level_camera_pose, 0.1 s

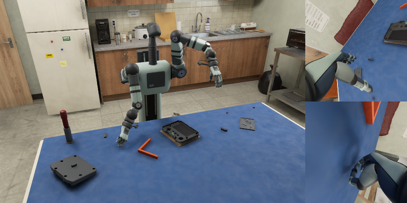R -241 844 1125, -69 72 -7, 22 12 -97, 5, tips 15 26 90, 15 51 91, 6 37 57, -8 35 51. L 402 579 1426, 0 100 0, -27 0 96, 81, tips 13 10 103, 18 -89 104, 3 -89 105, -11 -90 102. Base. Camera 1615, -1 44 90, 100 3 0
R440711531431572493522512403005t500500500i500500500m500500500r500500500 L601645607500600500473500596081t500500500i500500500m500500500r500500500 B500500500

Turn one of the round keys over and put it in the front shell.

R439711531421561491521513403003t500501499i500499499
